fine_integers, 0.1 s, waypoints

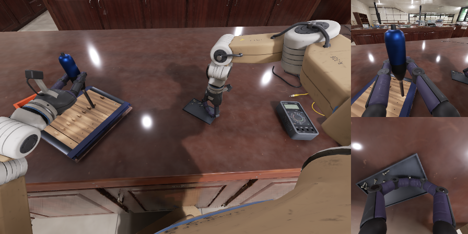R 439 -395 3, 0 -1 -100, -100 6 -1, 0, tips 0 -7 129, 0 6 129. L 574 24 264, 78 -61 -10, -61 -79 3, 23, tips 0 -5 151, 0 -44 156. Base. Head -28 50. Camera 95 -38 548, 56 -30 -77, -47 -88 0
43929,-39527,332,21483,-22914,124,0,0,-735,12856,0,572,12916,57367,2381,26381,19416,-6321,17342,2262,0,-493,15148,0,-4415,15645,0,0,0,-4881,8739

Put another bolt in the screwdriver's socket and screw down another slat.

43965,-39582,1074,21481,-22920,127,0,0,-546,12813,0,213,12721,57327,2454,26450,19274,-6299,17316,858,500,-5996,10247,-400,2692,13837,-14,-37,9,-4838,8739
